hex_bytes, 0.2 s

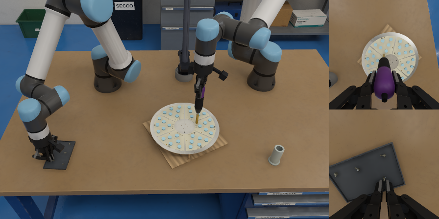R -477 1006 735, -1 100 -1, -40 -1 -92, 6. L 149 783 901, 0 100 -1, -36 -1 -93, 35. Camera 1034, 0 70 71, 100 0 0

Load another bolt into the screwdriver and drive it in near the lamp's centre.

800800800800800800E7F7FF801825800800800B49
